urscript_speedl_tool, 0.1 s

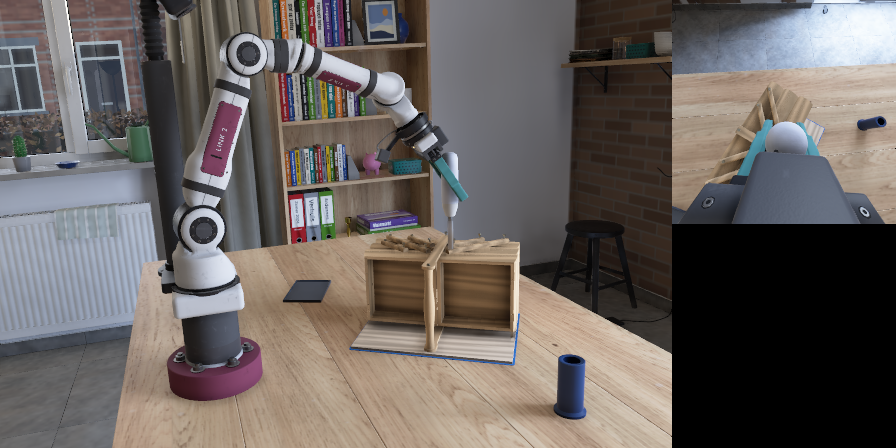R 229 230 1161, 54 84 5, 9 0 -100, 34. Camera 523, -1 23 97, 100 6 0

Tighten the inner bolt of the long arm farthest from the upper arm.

speedl(in_tool([-0.002, -0.003, 0.002, 0.00, 0.00, 0.00]), a=5)
rq_move(253)
